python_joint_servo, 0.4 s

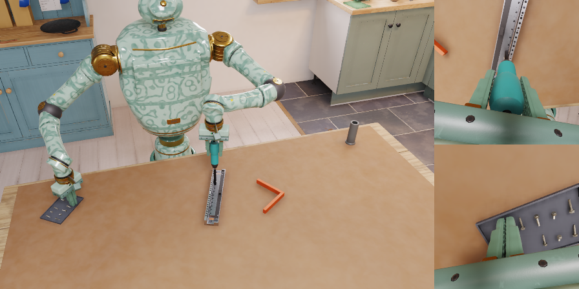R joints 3 55 -11 97 83 -99 -3, 361 -457 15, 0 0 -100, 72 -70 0, 2. L joints 75 33 -77 111 114 -119 95, 422 113 188, 0 0 -100, -35 -94 0, 37. Torso joints 344. Base. Camera 1577 -175 1108, -78 20 -60, 26 97 -1
right.servo_j([0.058, 0.965, -0.193, 1.700, 1.457, -1.721, -0.056])
right.gripper.move(0.002)
left.servo_j([1.317, 0.569, -1.352, 1.935, 1.997, -2.079, 1.665])
left.gripper.move(0.037)
torso.move(0.344)
base.move(0.000, 0.000, 0.000)

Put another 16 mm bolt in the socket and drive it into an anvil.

right.servo_j([0.061, 0.964, -0.195, 1.698, 1.457, -1.722, -0.056])
right.gripper.move(0.003)
left.servo_j([1.307, 0.565, -1.358, 1.929, 1.981, -2.078, 1.662])
left.gripper.move(0.027)
